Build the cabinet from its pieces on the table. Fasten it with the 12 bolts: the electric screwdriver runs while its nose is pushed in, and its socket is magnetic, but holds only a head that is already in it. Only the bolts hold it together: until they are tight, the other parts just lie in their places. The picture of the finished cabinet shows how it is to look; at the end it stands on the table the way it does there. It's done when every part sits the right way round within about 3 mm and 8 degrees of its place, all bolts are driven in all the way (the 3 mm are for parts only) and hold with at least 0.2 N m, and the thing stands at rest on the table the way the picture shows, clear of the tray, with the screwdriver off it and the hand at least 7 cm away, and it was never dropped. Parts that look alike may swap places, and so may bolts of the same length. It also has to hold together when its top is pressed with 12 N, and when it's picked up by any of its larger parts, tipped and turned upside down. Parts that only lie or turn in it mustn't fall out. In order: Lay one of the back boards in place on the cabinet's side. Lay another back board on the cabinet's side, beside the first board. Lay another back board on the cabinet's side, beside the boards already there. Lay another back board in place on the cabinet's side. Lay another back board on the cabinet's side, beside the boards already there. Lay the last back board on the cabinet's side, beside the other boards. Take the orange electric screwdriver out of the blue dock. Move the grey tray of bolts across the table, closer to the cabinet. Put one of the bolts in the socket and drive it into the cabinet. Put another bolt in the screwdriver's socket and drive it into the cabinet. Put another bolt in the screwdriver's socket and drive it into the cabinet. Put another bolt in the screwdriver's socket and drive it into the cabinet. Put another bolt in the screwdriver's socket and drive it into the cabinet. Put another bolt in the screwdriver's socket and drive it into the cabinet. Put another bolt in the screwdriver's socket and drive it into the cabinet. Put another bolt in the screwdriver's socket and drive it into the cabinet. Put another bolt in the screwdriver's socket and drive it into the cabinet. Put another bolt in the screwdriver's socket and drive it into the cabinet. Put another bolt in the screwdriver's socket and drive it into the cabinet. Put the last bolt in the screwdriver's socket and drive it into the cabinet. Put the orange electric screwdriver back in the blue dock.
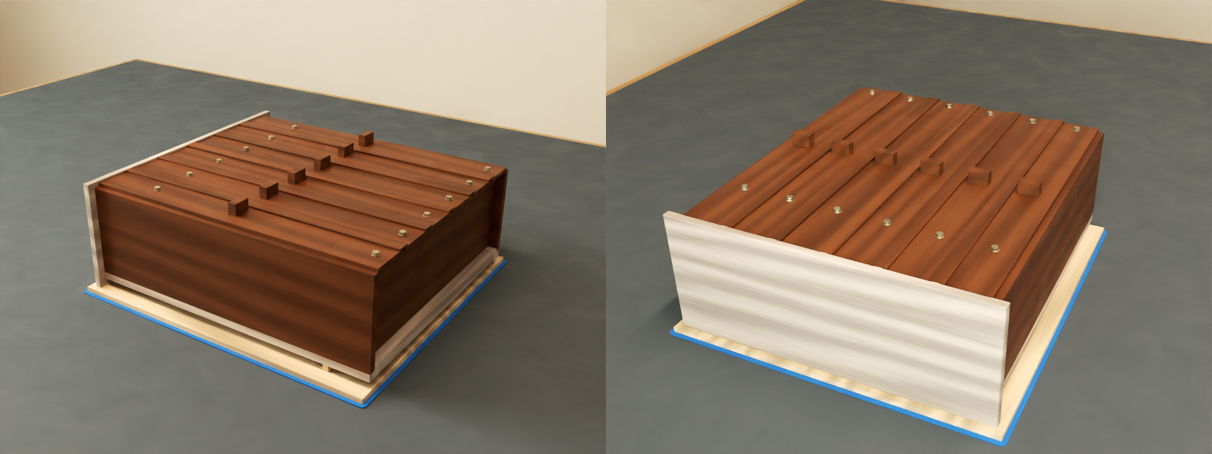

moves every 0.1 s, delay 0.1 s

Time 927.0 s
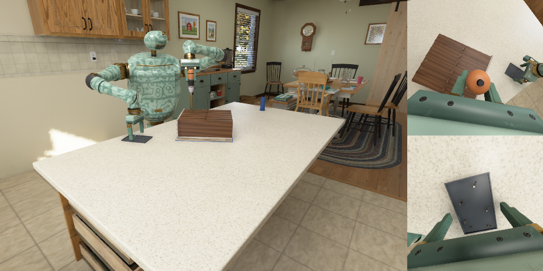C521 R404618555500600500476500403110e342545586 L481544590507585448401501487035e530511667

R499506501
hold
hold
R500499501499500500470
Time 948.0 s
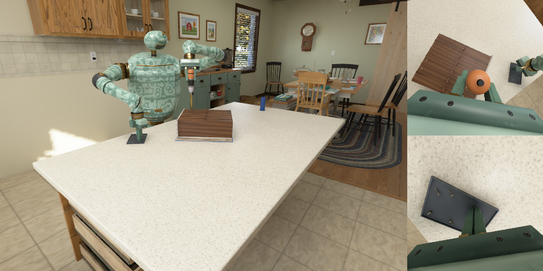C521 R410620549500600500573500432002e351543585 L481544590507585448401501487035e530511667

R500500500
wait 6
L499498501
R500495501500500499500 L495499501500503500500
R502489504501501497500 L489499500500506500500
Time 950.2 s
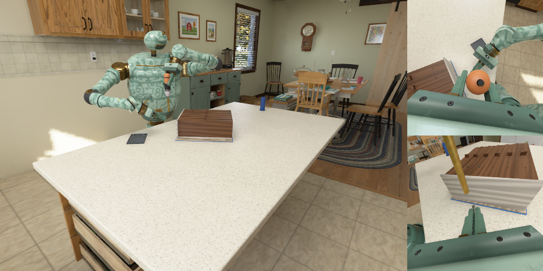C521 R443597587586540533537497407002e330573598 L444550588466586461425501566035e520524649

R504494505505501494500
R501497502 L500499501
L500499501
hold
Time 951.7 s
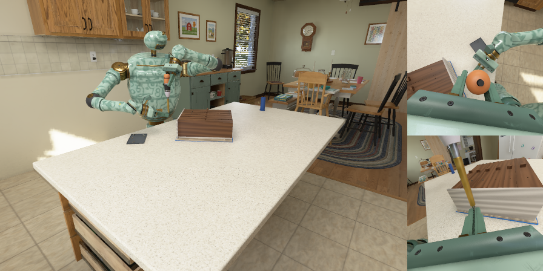C521 R445595589589531534535500406002e330575599 L445550588466586461424500565035e520524649

hold
R499498500
R498498500
R497499500
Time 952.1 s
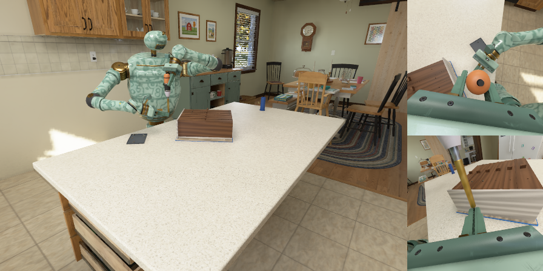C521 R445594589589531534535500406002e330574599 L444550588466585460424501565035e520524650

R497499500
R497498501
R498498501500500499500
R500498499501500497500
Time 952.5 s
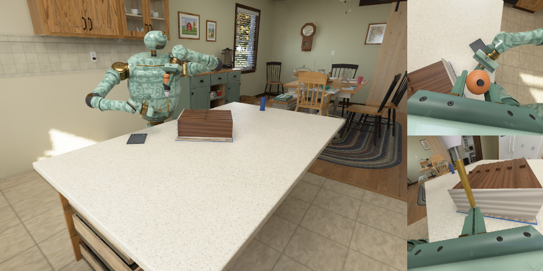C521 R445594589589531534535500406002e329574599 L444550588465585460424500565035e520524650

R501498499502500494500
R501498501503500492500
R501498502504501491500
R502498502504500491500
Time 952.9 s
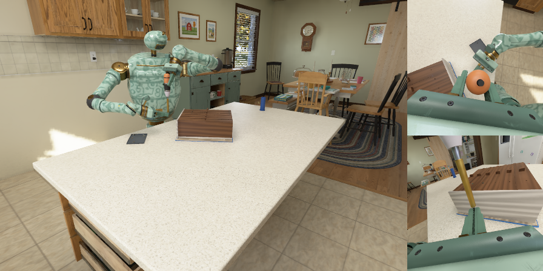C521 R445594589591522534535500406002e330580602 L444549588465585460424500565035e520524650

R502497501502500494500
R501494501501500497500
R501492502
R501492502
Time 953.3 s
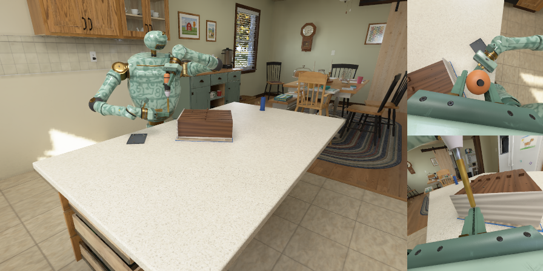C521 R446593589593515535535501406002e331582604 L445549588466585460424500565035e520523650

R501494501
R501495501
L499502501500501500500
hold
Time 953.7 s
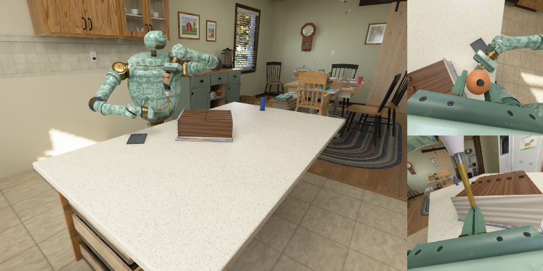C521 R446592590593514535535500406002e331581603 L445549588467586460424501565035e520523650

R500499500
R499501500
R499502501
R499501501
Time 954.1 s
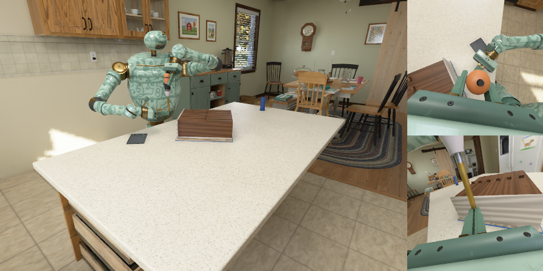C521 R446592589593514535535500406001e331582604 L445549588466585460425501566035e520523650

R499501501
hold
hold
hold
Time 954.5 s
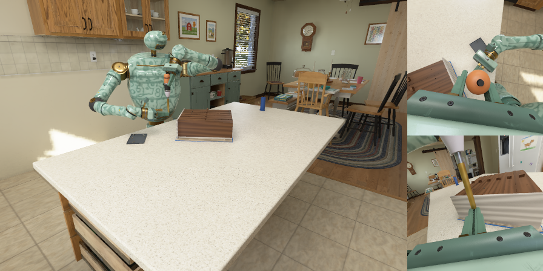C521 R446593590593514535535500406002e331582604 L444550588466585461425501566035e520524649

hold
hold
R500500500
R500501501
hold
R499501501
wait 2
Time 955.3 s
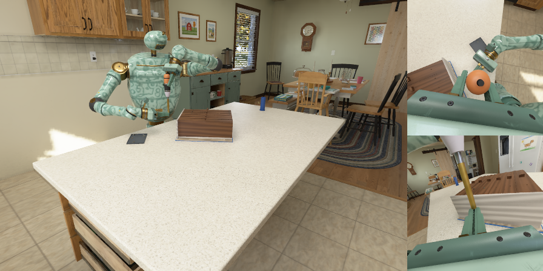C521 R446593590593513535535500406002e331582604 L444550588466586461425500566035e520524649

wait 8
R500501500499500500515
R500501500499500500512
hold
R500499501
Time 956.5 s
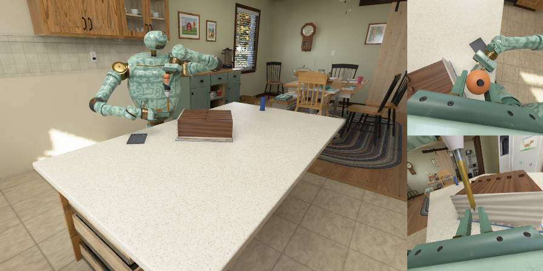C521 R446594589593514535535500406014e331583604 L444550588466585461425500566035e520524649

R499499501 L501497501500499500500
R497500499500500501500 L502493500499495500500
R492502496498500502500 L507489499498490499500
R484505490493499506500 L517486498498482497500
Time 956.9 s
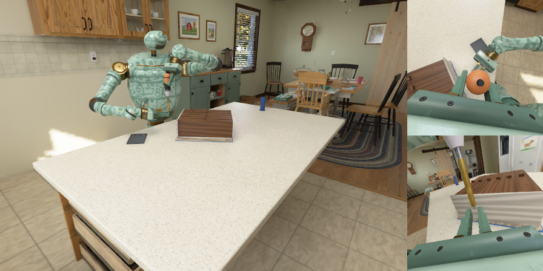C521 R445594589593515535535500406014e330582604 L445548588468585458421501562035e520521650

R476508484487497511500 L529485494498475496500
R469512479481495518500 L541488490497469495500
R464515473476494523500 L548493487497465495500
R459515469474491526500 L545498487497467495500
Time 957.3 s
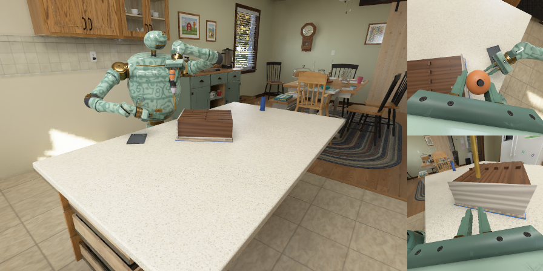C521 R434599581585541533541487410014e324569598 L460544584493585447404508526035e521511655

R456515469474489527500 L536503489498473495500
R454514468474487529500 L525507492499482496500
R454513468476486530500 L514508496500490498500
R455512468478484530500 L506507499
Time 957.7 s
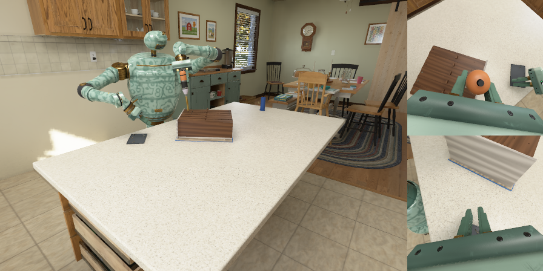C521 R415605568555580522563477426014e323553593 L473546579516583447401514491035e520508655

R458513471480483530500 L502504501500499500500
R465514477483485528500 L500501501
R473514483487487524500
R484512490491490517500
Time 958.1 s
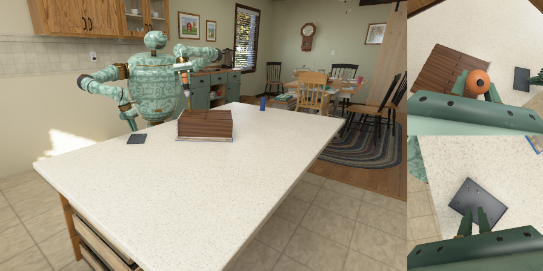C521 R398611557514599506585491448014e329543589 L475548579518583447402514489035e520509655

R493509496495494511500
R498505500
R500501501499499502500
hold
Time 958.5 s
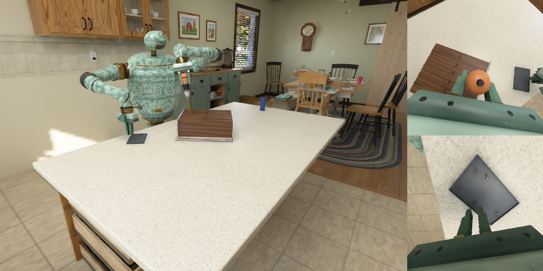C521 R395614555501600500589500455014e333542588 L474548579517583447402514489035e520509655

hold
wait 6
L500499502
L500499503
L501501503
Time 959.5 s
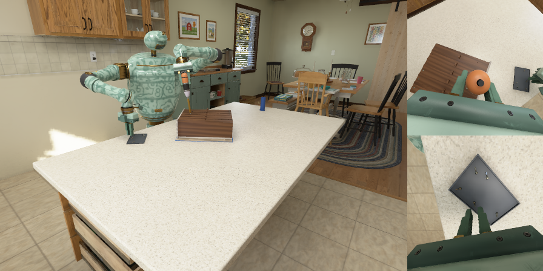C521 R395614555500600500589500455014e333542588 L475548579517583447402514489035e520509655

L500502502
L500503501
L499502501
L499501501
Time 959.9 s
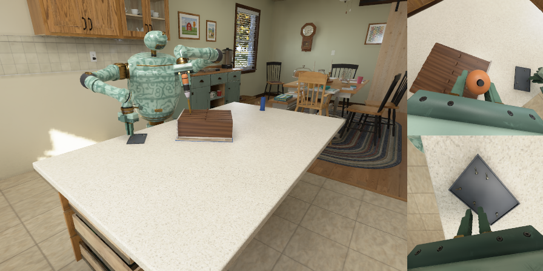C521 R395614555500600500589500455014e333542588 L475550579517583447402514489035e521510655

L498501501
L498501501500499500500
L498500501
L500500501500500502500
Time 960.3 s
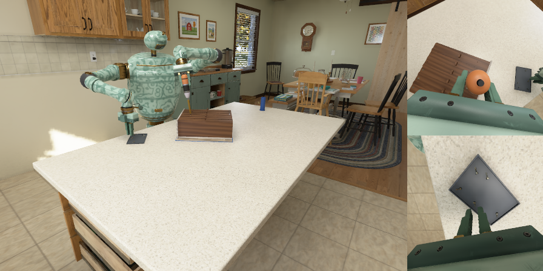C521 R395614555500600500589500455014e333542588 L474550579519583447402515488035e520509654

L503499502500500503500
L505497501500500504500
L506498499500500505500
L508499499500500506500
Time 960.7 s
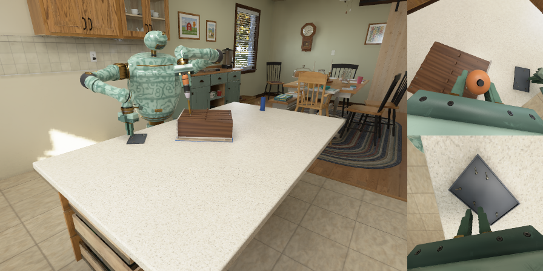C521 R395614555500600500589500455014e333542588 L476550579515584448401510489035e522511656

L509500502500500506500
L509500502500500505500
L507500500500500504500
L504499499500500503500
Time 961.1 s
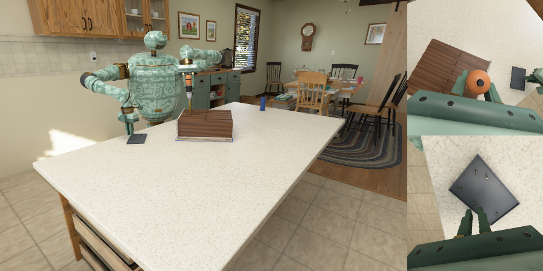C521 R395614555500600500589500455014e333542588 L480551579508585448401502489035e526515659

L502500500
hold
hold
hold
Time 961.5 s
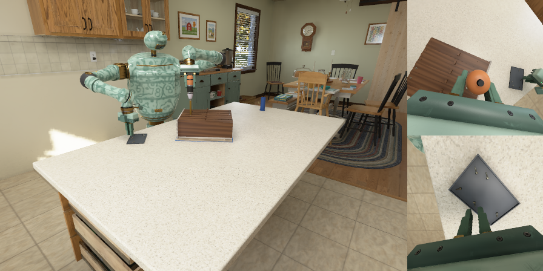C521 R395614555500600500589500455014e333542588 L480551579506585448401500489035e527515659

L500499501
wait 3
L499500501
L498500501
L499500502
hold
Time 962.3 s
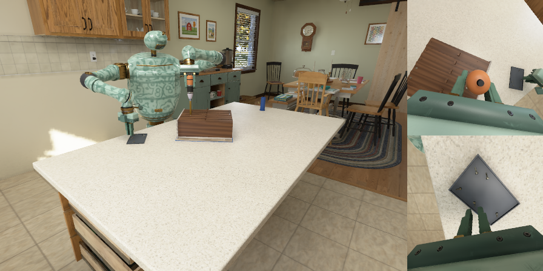C521 R395614555500600500589500455014e333542588 L480551579507585448401501489035e527515660

L500500503
hold
L499500501
L499499500
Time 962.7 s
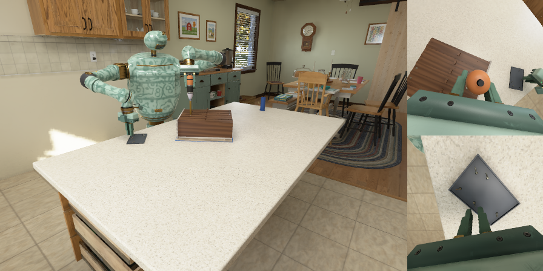C521 R395614555500600500589500455014e333542588 L480551579506585447401500489035e527515660

L499500499
L500500498
L500499498
hold
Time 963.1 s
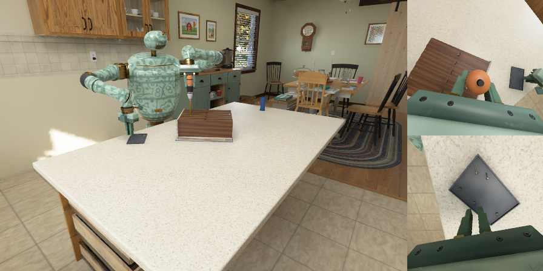C521 R395614555500600500589500455014e333542588 L480551579506585448401501489035e526515659

hold
L500499500
L501499501
hold
hold
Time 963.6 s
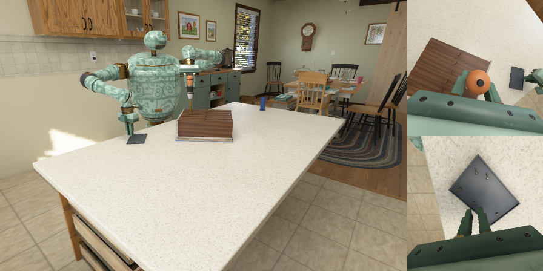C521 R395614555500600500589500455014e333542588 L480551579506585448401500489035e526515659

L500499501
hold
hold
hold
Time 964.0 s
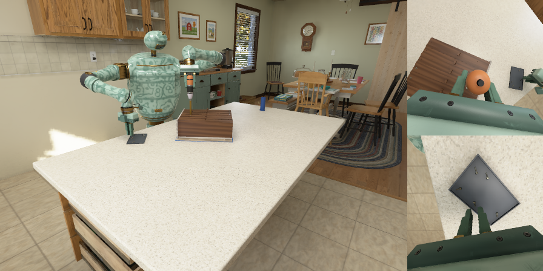C521 R395614555500600500589500455014e333542588 L480551579506585448401500489035e527515659

L500501501
L500503501
L500504501
L500504500
hold
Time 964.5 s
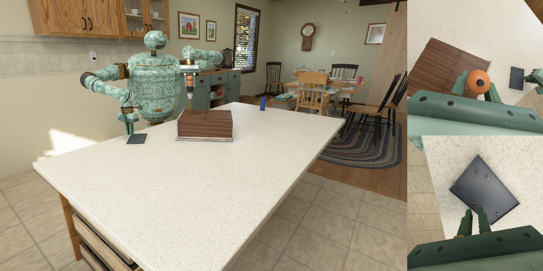C521 R395614555500600500589500455014e333542588 L480552579506585448401500489035e527516660

L500504500
hold
L500504500
L500504500
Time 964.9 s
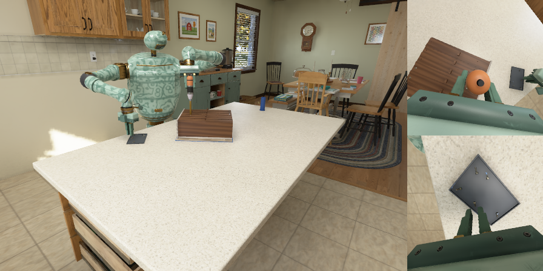C521 R395614555500600500589500455014e333542588 L480552579506585448401500489035e527516660

hold
L500504500
L500505500
hold
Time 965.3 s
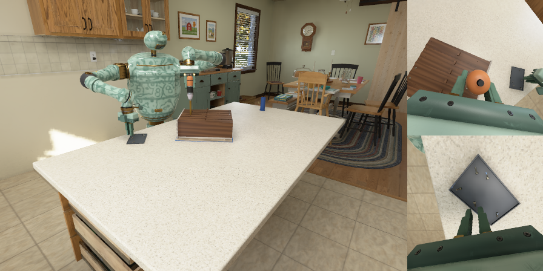C521 R395614555500600500589500455014e333542588 L480552579506585448401501489035e527516659

hold
hold
hold
hold
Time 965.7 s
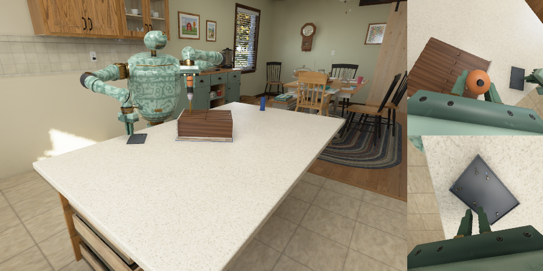C521 R395614555500600500589500455014e333542588 L480552579506585448401501489035e527516659

hold
L501505500
hold
hold
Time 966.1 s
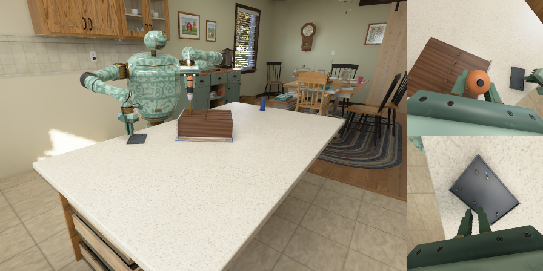C521 R395614555500600500589500455014e333542588 L480552579506585447401500489035e527516660

hold
hold
hold
hold
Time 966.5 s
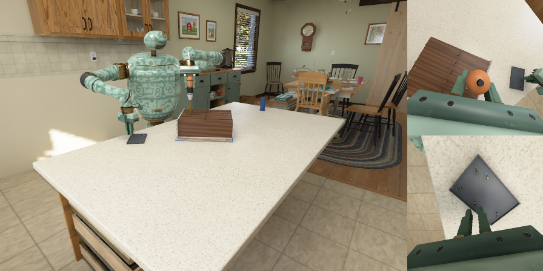C521 R395614555500600500589500455014e333542588 L480553579506585448401500489035e527516660

L500505500
hold
hold
hold
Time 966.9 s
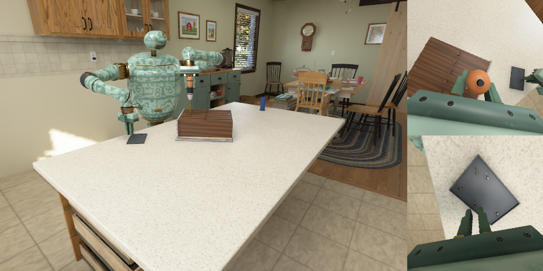C521 R395614555500600500589500455014e333542588 L480553579506585447401500489035e527516660

hold
hold
L500505500
hold
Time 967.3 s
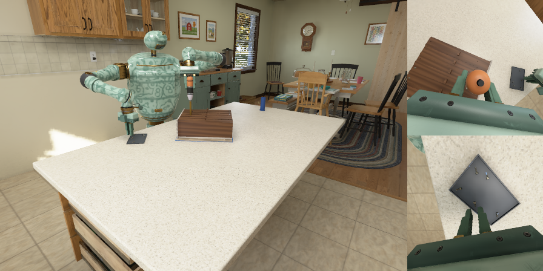C521 R395614555500600500589500455014e333542588 L480553579506585448401500489035e527516660

hold
hold
hold
hold
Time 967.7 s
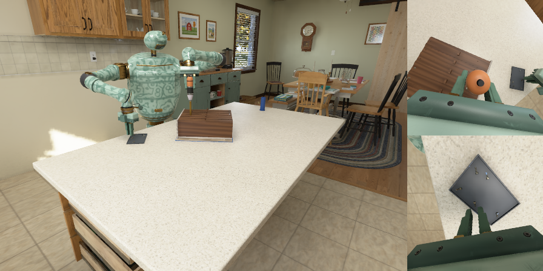C521 R395614555500600500589500455014e333542588 L480553579506585448401500489035e527516660

L500505500
hold
hold
hold
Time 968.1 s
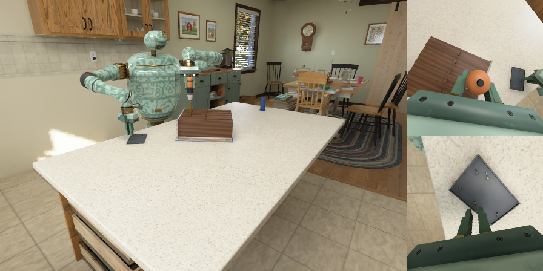C521 R395614555500600500589500455014e333542588 L480553579507585447401501489035e527516660

hold
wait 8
R501500500500500500503
R502503502500501500500
R503505505500502500497
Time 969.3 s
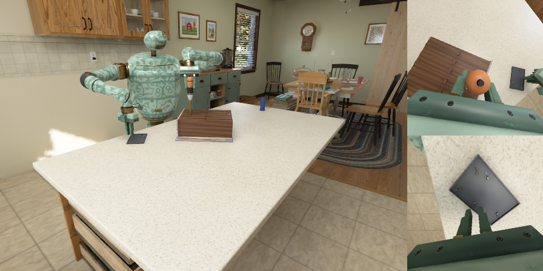C521 R395614555500600500589500455017e333543588 L480553579506585447401501489035e527516660

R503507506500502500500
R503509505500502500496
R502509503
R501506501
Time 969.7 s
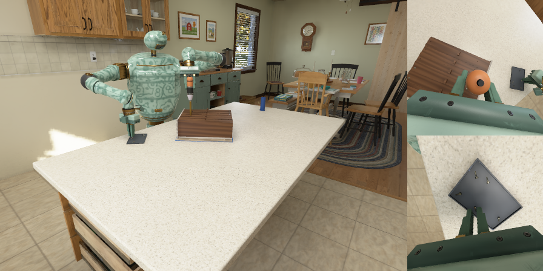C521 R396618557500600500588500452010e334545588 L480553579506585447401501489035e527516660

R500504500
R500503500
hold
hold
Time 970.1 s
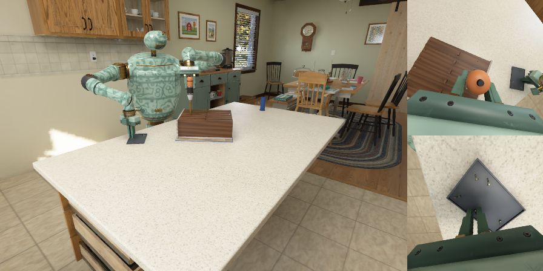C521 R397619557500600500588500452010e334545588 L480553579506585447401501489035e527516660

R500501500500500500497
hold
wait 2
R501501500
R503501500
